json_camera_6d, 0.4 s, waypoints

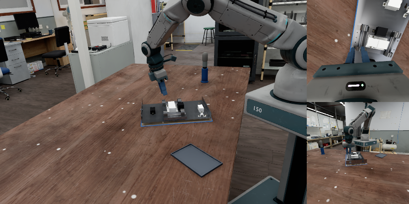R 51 -50 1126, 27 86 43, 29 36 -89, 19. Base. Camera 497, -7 -91 -40
{"arm": {"position": [0.051, -0.050, 1.126], "rotation": [0.917, -0.369, 0.152, 0.290, 0.356, -0.889], "gripper": 0.019}, "base": [0.000, 0.000, 0.000]}

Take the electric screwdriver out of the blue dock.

{"arm": {"position": [0.060, -0.089, 1.179], "rotation": [0.745, -0.463, 0.480, 0.630, 0.253, -0.734], "gripper": 0.035}, "base": [0.000, 0.000, 0.000]}
